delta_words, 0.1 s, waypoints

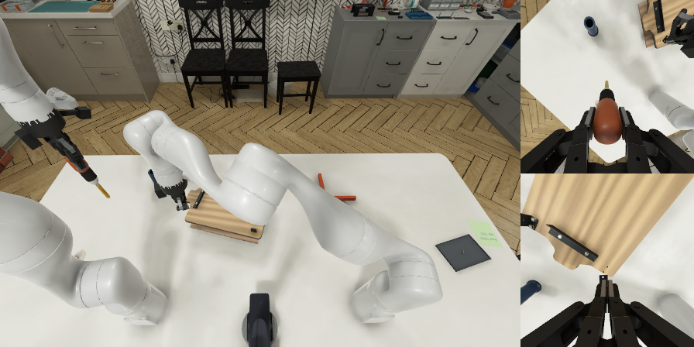R -250 658 410, -1 100 0, 35 1 -93, 1. L -488 456 421, 0 100 -3, 82 -1 -57, 34. Camera 1581, 0 77 63, 100 0 0

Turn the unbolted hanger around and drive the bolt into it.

R left 2 near 1 cw 19 close 1 L right 1 up 1 tipaway 0 close 34
